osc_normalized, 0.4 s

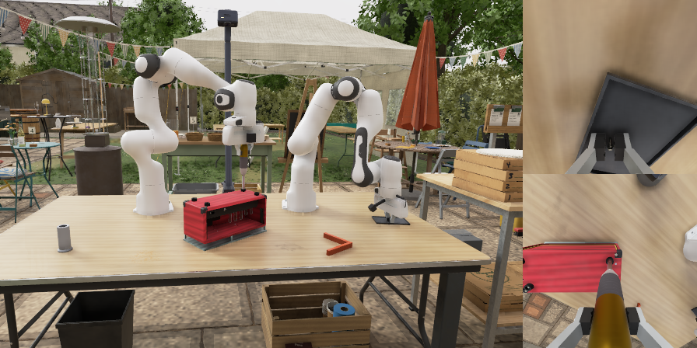R 304 49 1082, -3 -1 -100, -59 81 1, 34. L 303 714 776, 0 7 -100, -99 -15 -1, 9. Camera 1767 -81 1281, -97 14 -19, 13 99 2

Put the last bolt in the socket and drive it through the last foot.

[0.000, 0.000, 0.000, 0.000, 0.000, 0.000, 0.41, 0.000, -0.007, -0.013, 0.000, 0.000, 0.000, 0.86]
